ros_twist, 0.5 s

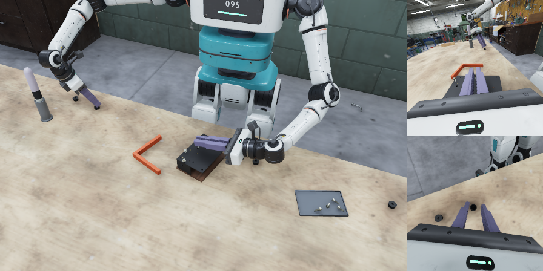R 309 -516 42, -34 25 -90, 60 80 0, 36. L 458 -24 88, -10 -97 -20, -99 11 0, 8. Base. Camera 1271 244 918, -70 -22 -68, -29 96 -1

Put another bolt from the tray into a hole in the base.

right_twist: {linear: {x: 0.000, y: 0.000, z: 0.000}, angular: {x: 0.00, y: 0.00, z: 0.00}}
right_gripper: {position: 0.036}
left_twist: {linear: {x: 0.003, y: -0.002, z: -0.010}, angular: {x: 0.00, y: 0.00, z: 0.00}}
left_gripper: {position: 0.007}
cmd_vel: {linear: {x: 0.000, y: 0.000}, angular: {z: 0.000}}
